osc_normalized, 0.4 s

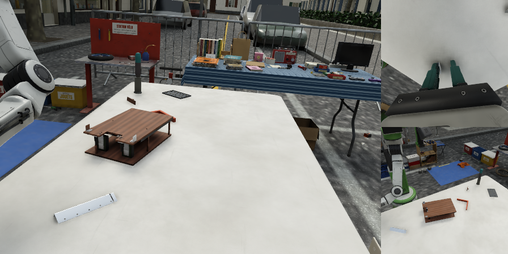R 540 -441 779, 0 0 -100, 84 -55 0, 30. Base. Camera 1040 -853 1266, -8 93 -36, 99 12 7

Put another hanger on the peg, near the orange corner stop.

[-0.015, 0.011, -0.029, 0.000, 0.000, 0.000, 0.36, 0.000, 0.000, 0.000]
